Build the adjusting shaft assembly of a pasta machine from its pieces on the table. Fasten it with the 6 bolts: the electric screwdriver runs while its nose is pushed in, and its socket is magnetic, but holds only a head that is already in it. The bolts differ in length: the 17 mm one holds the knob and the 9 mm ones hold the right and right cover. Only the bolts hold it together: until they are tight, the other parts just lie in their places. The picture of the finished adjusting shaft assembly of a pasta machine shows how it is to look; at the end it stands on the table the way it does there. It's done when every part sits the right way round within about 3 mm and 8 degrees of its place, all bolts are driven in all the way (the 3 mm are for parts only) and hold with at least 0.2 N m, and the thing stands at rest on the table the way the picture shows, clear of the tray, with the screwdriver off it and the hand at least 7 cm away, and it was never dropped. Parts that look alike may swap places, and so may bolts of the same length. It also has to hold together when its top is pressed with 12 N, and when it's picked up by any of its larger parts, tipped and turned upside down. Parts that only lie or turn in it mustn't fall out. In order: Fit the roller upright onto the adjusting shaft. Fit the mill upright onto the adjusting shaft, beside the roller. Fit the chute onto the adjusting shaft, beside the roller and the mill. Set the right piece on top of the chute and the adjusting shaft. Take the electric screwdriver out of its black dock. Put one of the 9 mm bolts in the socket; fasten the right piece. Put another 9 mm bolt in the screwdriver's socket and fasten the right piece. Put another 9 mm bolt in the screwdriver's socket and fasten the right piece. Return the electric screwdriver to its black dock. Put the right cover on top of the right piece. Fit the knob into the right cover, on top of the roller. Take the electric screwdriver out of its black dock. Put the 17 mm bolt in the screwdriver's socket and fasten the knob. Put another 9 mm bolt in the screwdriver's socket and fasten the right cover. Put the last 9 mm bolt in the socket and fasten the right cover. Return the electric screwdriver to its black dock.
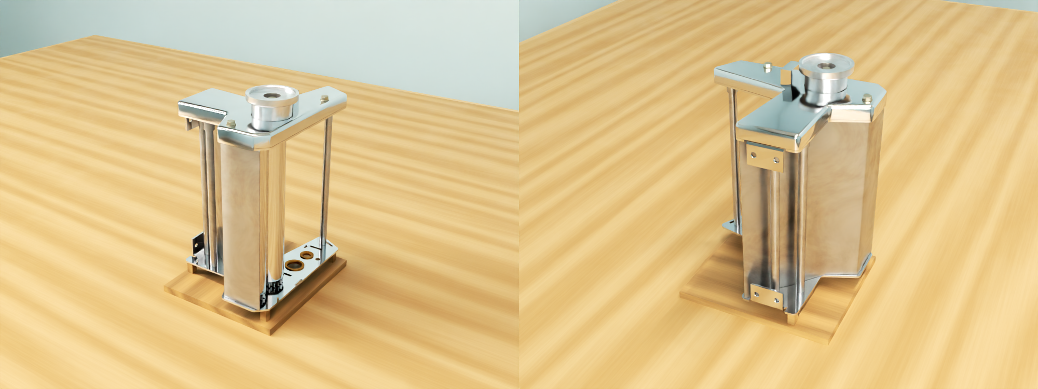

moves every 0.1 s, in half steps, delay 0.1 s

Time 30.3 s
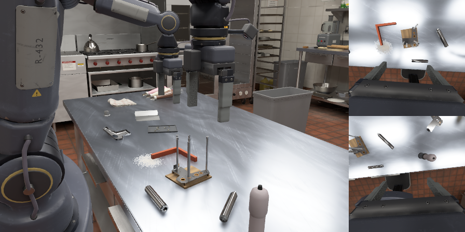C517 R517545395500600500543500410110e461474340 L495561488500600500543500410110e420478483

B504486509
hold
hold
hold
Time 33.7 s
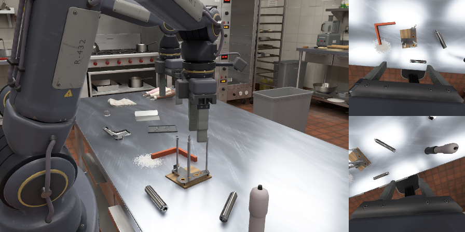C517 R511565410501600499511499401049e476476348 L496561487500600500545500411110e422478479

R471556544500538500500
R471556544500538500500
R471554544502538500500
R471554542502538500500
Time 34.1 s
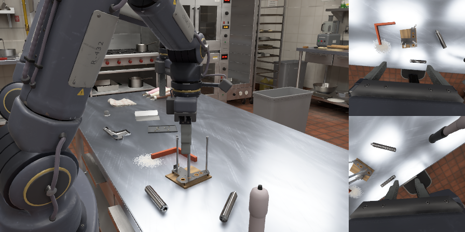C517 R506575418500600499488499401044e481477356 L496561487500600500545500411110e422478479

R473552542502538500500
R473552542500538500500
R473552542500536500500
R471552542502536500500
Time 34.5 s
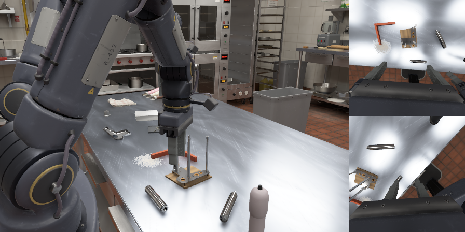C517 R500586427500600499462499408044e484479368 L496561487500600500545500411110e422478479

R471554544502538498500
R473554544502538498500
R471558546500538500500
R471560546500538500500
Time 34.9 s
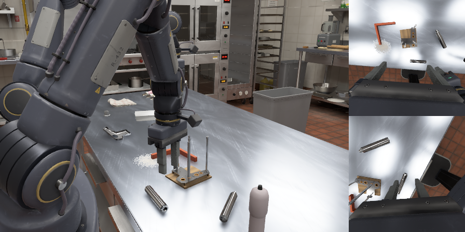C517 R494599438501600499436500423044e484485386 L496561487500600500545500411110e422478479

R469564550502538500500
R469566550502536500500
R469568548502534500500e489548577
R471570546500530500500
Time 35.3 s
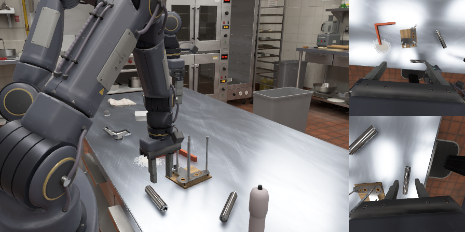C517 R489611447500600499420500440044e482491399 L496561487500600500545500411110e422478479

R480566531500522500500
R487558517502514500500
R494532504
hold
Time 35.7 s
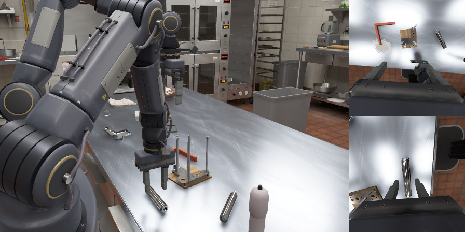C517 R485625454500600499411500455044e480500412 L496561487500600500545500411110e422478479

hold
hold
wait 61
R500500498
R500508498
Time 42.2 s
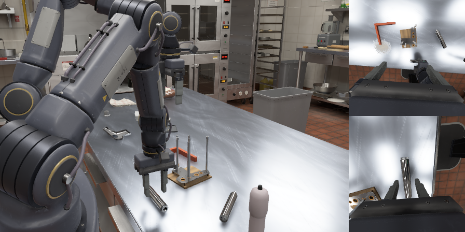C517 R485626454500600500411500455044e480501413 L496561487500600500545500411110e422478479

R498522498
R498530498
R500528498
R500520498
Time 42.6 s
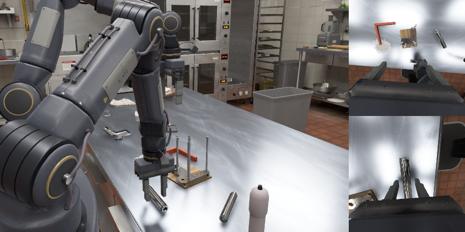C517 R485631454500600500411500455044e480504415 L496561487500600500545500411110e422478479

hold
hold
R498498498500498500460
R498498498500498500460
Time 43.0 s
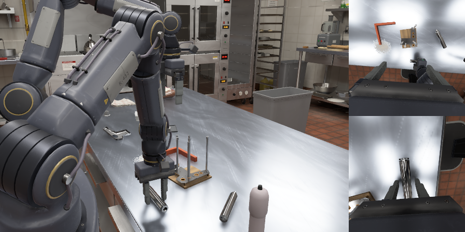C517 R485633454500600500411500455044e480506417 L496561487500600500545500411110e422478479

R500498498500500500460
hold
R500498498500500500467
hold
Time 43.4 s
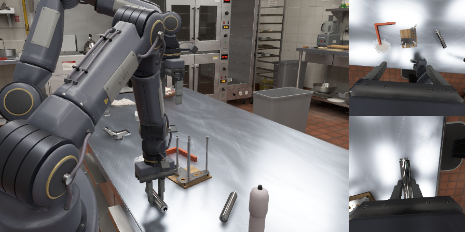C517 R485633454500600500411500454024e480506417 L496561487500600500545500411110e422478479

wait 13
R500480498
R502454496502500502500
R514426495508500503500
R528414492513500507500e537450423
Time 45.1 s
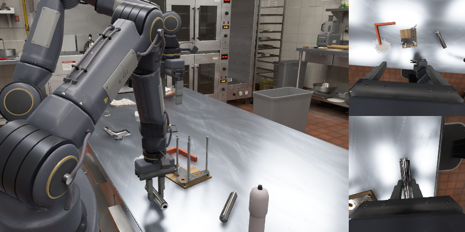C517 R485629454500600500411500454024e480503414 L496561487500600500545500411110e422478479

R541410487517502509500
R551412487521502511500 L500498496500500500460
R553414484523500512500 L509490485494500496460
R557412484525500512500 L524480468483500491460
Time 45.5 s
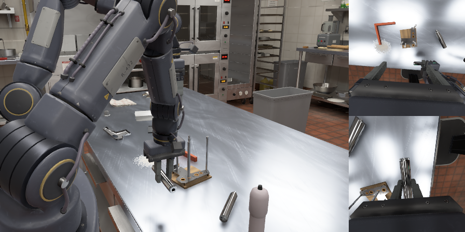C517 R492612452494599511411500455024e488493397 L496561487500600500545500411110e422478479

R555412482525500512500 L533474460473500486500
R555412484527500514500e541494391 L533472458469500484460
R553414486527500514500 L531474460469500484460
R557412486527502514500 L531474460469500482468
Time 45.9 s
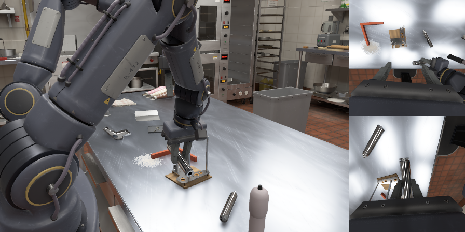C517 R505592449484594531411500455024e498489369 L502556479509598481544479413069e422479481

R557412486527500514500 L530474462467500482500
R557412486527500514500 L528472464467500482500
R557414484523500512500 L530474464467500484500
R555414484521500511500 L530474462469500484500
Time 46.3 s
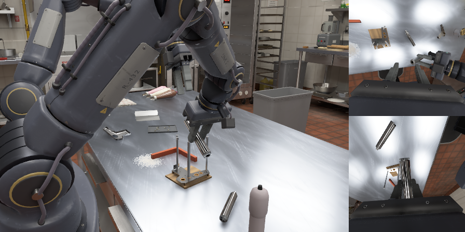C517 R516577446476585546411500455024e499489357 L508551472519591462540458419044e421480483

R547426487517500509500 L530474462469500484500
R537442489513500507500 L529472460469500482500
R522464493 L531476458469500482500
L533480456471500484500
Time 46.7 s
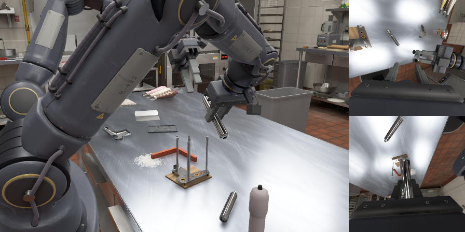C517 R526562443471578556411499455024e500490350 L515546464528577443534436431044e423482487

L529496458477500490500
L524512462487500493500
R498496498502500500500 L512516473
R498496498
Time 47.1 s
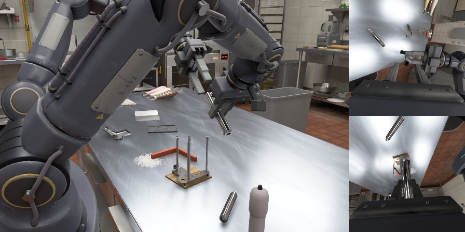C517 R527560443471577556411499455024e500490350 L521546456534565432529424442044e426485489

hold
hold
hold
hold
hold
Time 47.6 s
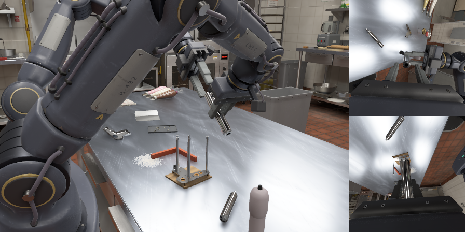C517 R527560443471577557411499455024e500490349 L522546455534564431528423442044e427485489

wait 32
L500502494
L503512486498498502500
L508520475
L512526467
L514526467
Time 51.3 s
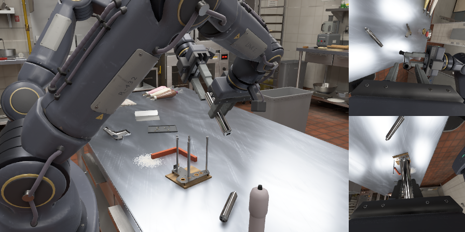C517 R527560443471577557411499455024e500490349 L523549452534564431530423443044e428486489

L510522471
L505516482
hold
hold
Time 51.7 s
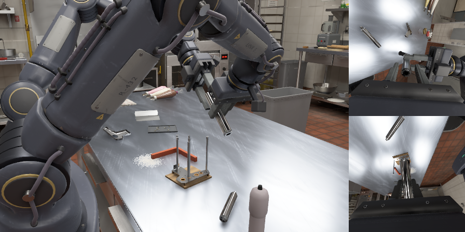C517 R527560443471577557411499455024e500490349 L525554446534564431530423443044e432487489

L498498500500500500460
L498498500500500500460
L498498500500500500460
hold
L498498498
